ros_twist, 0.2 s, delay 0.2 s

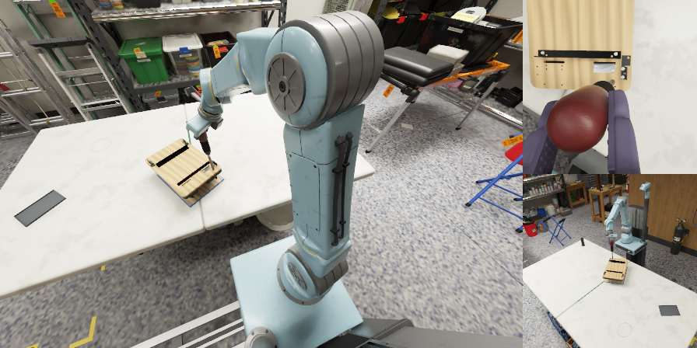R 545 176 297, 37 34 -87, 67 -74 0, 34. Base. Camera 11 159 674, 59 -21 -78, -34 -94 0

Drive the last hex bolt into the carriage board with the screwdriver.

twist: {linear: {x: -0.011, y: -0.001, z: -0.001}, angular: {x: 0.00, y: 0.01, z: -0.48}}
gripper: {position: 0.026}
cmd_vel: {linear: {x: 0.000, y: 0.000}, angular: {z: 0.00}}
